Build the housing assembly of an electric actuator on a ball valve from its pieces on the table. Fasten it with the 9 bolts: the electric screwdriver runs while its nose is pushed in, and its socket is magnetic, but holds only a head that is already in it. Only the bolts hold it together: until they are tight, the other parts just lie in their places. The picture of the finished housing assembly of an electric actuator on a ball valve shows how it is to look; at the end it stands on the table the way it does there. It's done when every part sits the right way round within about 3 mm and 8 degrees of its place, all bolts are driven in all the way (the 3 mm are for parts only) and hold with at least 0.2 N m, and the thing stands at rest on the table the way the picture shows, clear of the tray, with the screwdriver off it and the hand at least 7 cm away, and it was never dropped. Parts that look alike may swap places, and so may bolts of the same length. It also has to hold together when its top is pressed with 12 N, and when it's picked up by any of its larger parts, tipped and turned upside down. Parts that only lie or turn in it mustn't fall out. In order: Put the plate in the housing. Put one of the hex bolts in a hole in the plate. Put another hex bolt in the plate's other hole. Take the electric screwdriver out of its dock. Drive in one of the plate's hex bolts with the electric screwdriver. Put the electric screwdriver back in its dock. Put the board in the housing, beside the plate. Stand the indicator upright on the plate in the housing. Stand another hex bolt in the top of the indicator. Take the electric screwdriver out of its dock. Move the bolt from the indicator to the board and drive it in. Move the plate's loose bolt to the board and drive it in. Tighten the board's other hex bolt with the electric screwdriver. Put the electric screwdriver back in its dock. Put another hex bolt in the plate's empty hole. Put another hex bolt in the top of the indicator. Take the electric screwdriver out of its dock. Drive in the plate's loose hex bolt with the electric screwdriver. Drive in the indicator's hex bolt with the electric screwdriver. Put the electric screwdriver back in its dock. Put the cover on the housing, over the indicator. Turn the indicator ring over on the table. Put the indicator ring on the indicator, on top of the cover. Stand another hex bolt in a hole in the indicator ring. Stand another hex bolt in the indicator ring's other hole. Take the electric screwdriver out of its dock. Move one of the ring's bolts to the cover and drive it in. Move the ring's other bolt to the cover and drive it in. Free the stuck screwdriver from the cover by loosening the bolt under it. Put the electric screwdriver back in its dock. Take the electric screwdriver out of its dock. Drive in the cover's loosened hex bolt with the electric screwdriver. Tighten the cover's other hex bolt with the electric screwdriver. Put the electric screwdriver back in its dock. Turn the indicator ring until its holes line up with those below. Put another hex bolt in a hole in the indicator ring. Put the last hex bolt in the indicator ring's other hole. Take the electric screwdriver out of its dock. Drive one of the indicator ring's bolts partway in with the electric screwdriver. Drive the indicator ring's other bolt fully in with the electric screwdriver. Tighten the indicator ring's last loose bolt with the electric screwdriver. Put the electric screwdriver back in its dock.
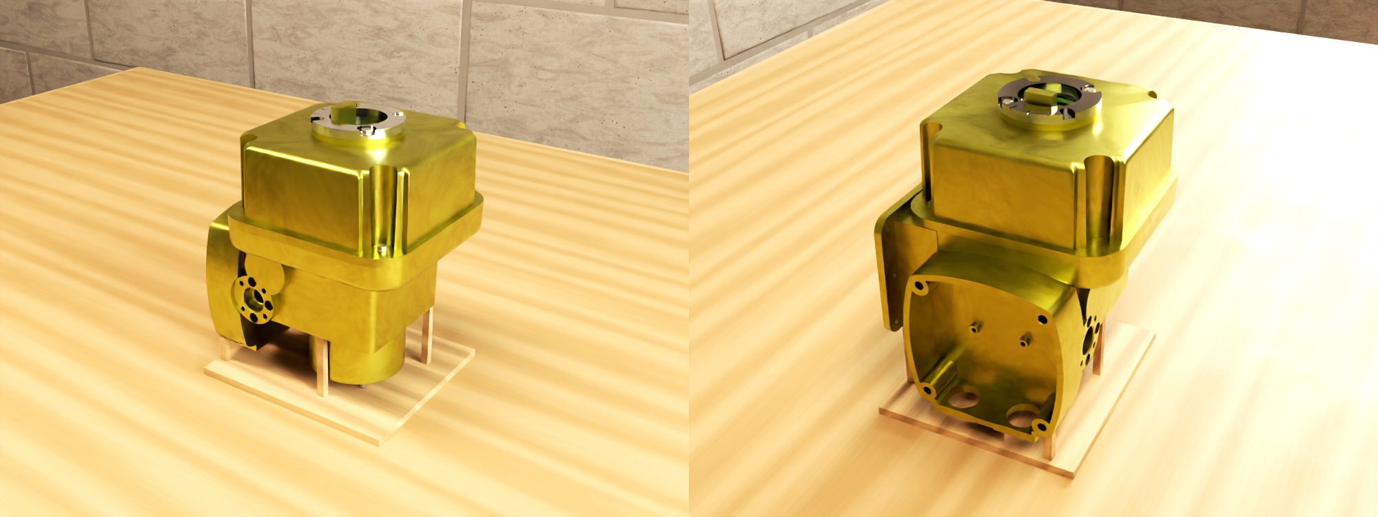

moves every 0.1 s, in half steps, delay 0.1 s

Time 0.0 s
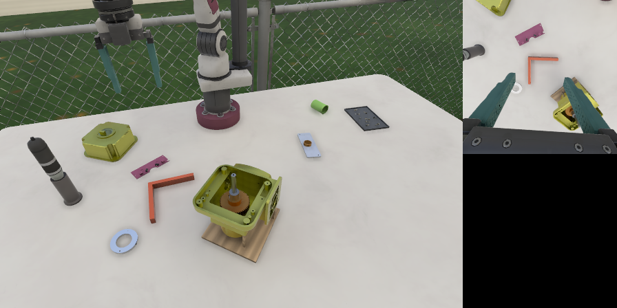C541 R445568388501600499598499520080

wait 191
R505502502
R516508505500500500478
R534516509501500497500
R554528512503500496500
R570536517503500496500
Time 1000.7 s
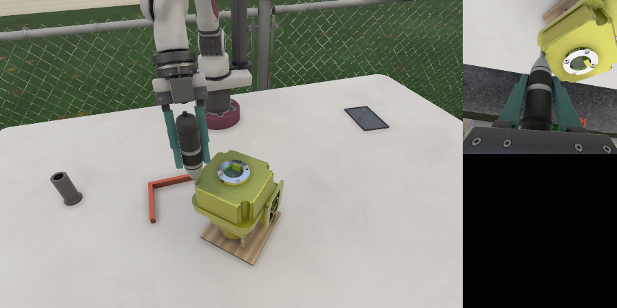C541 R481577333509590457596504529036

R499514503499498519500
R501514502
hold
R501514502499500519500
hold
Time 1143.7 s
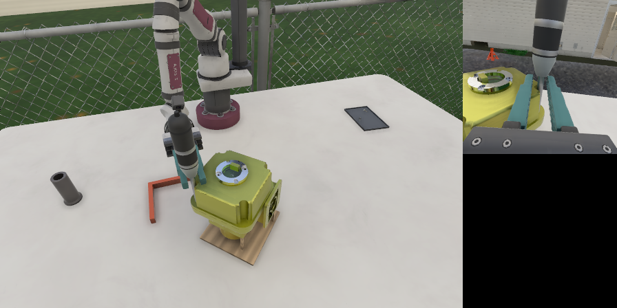C541 R479590333528504404404501472022

hold
hold
hold
R500500500500500500478
hold
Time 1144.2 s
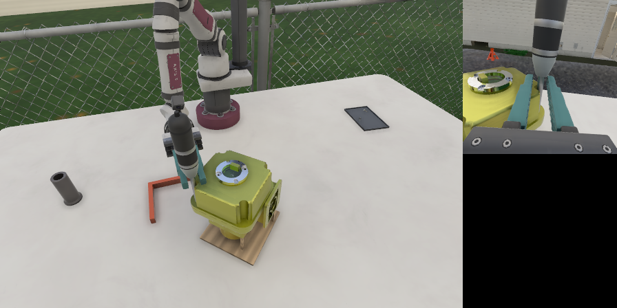C541 R479590333528504404404501472022

hold
hold
hold
hold
hold
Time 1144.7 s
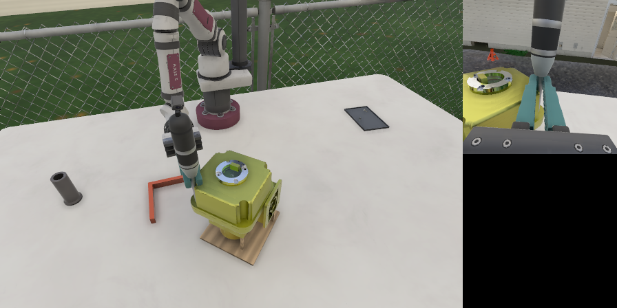C541 R479590333528504404404501472009

hold
hold
hold
hold
hold
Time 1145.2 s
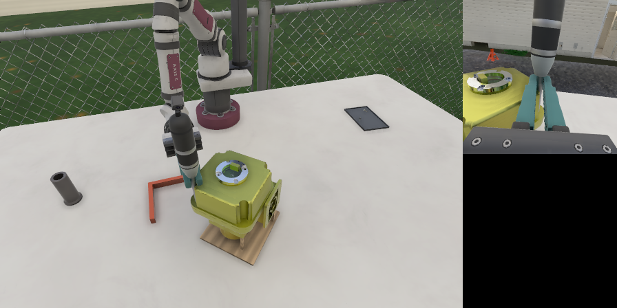C541 R479590333528504404404501472009

R500500500501498502500
R502498499501488502500
R503498501499478503500
R503498501498472501500
R503498501498470501500
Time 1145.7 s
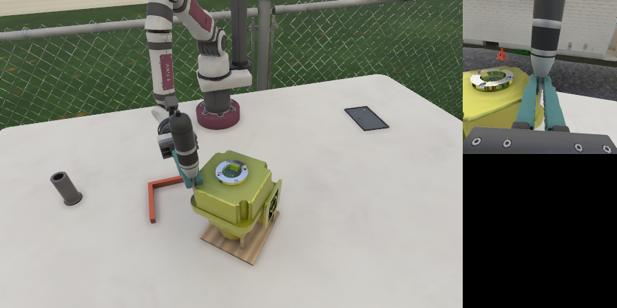C541 R480590333542504409409501458009

R503498501499470503500
R503498501499470503500
R503500501498470501500
R502500499498470501500
R500500500498472501500
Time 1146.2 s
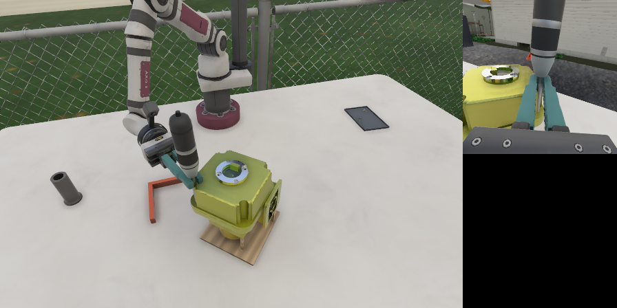C541 R480590333566504425425501434009

R500500500498472501500
R500500500498472501500
R498500501498472501500
R500500500498472501500
R500500500498472501500
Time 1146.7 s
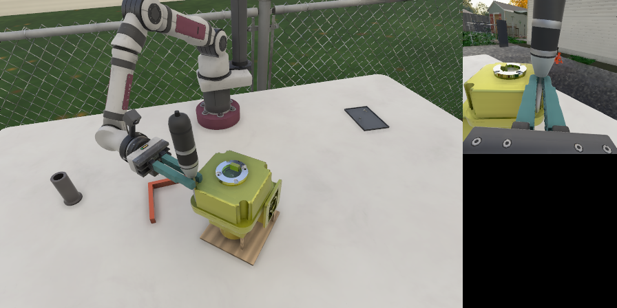C541 R481590334584504447446501416009

R500500500498472501500
R500500500498472501500
R500500500498472501500
R500500500498474501500
R500500500497484499500
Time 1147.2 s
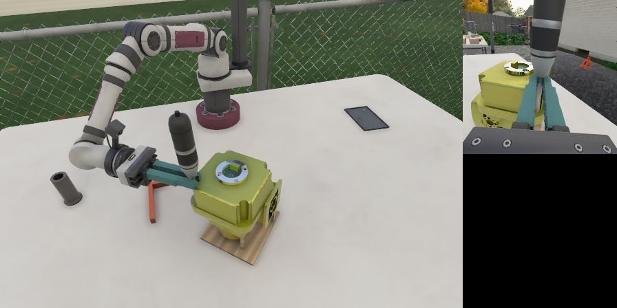C541 R481590335596505472472501404009

R500500500497494499500
hold
hold
hold
R499500498500500500515
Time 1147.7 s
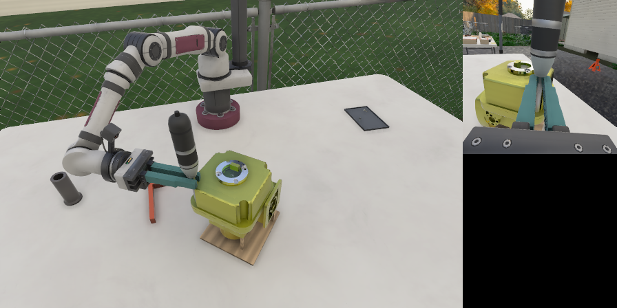C541 R481590335597504474474501403009

R499500498500500500513
hold
hold
hold
hold
